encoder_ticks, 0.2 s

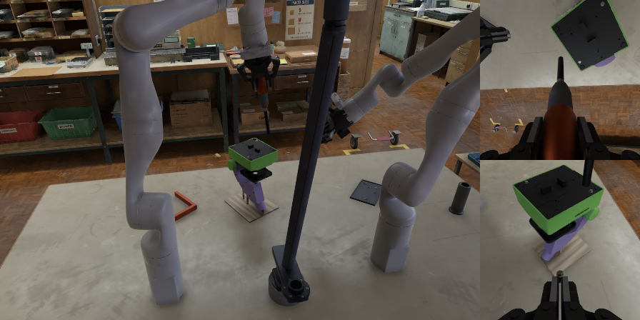R joints -75 25 -77 127 -35 43 105, 367 -174 273, 14 73 -67, 98 -18 0, 2. L joints 12 18 -51 66 23 84 129, 425 -13 470, 30 -19 -94, 15 98 -15, 34. Camera -644 199 813, 86 -11 -50, -14 -99 -3
1199,2329,1171,3490,1652,2541,3244,2,2190,2249,1466,2795,2313,3006,3511,34

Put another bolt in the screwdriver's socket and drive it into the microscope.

1200,2328,1171,3490,1652,2542,3243,0,2074,2186,1425,2887,2180,2884,3546,0
